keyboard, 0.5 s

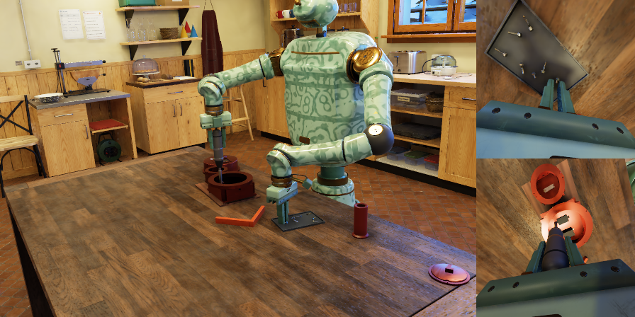R -101 414 1568, 1 100 1, 97 -1 23, 36. L 111 600 1285, 0 100 0, -63 0 -77, 9. Base. Camera 615, -2 29 96, 100 6 0

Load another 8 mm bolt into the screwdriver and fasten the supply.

R> x10 L> w1 x7
